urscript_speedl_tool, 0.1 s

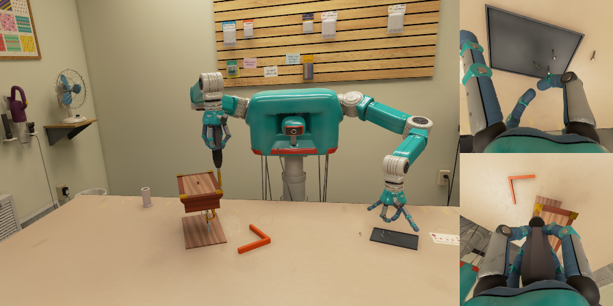R -64 273 1090, 1 100 0, -94 0 35, 25, tips 0 -19 122, 19 0 122, 0 19 123, -18 0 122. L 549 596 1074, -1 100 0, -89 -1 -46, 8, tips 0 11 111, 96 0 109, 0 -11 111, -96 0 108. Base. Camera 643, -2 27 96, 100 7 0

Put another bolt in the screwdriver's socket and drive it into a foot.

speedl(in_tool([-0.002, 0.005, 0.004, 0.00, 0.00, 0.00]), a=5) # right
rq_move(235) # right
set_thumb([0.000, 0.000, 0.000]) # right
set_index([0.000, 0.000, 0.000]) # right
set_middle([0.000, 0.000, 0.000]) # right
set_ring([0.000, 0.000, 0.000]) # right
speedl(in_tool([0.000, 0.000, 0.000, 0.00, 0.00, 0.00]), a=5) # left
rq_move(239) # left
set_thumb([0.000, 0.000, 0.000]) # left
set_index([0.000, 0.000, 0.000]) # left
set_middle([0.000, 0.000, 0.000]) # left
set_ring([0.000, 0.000, 0.000]) # left
set_base([0.000, 0.000, 0.00])
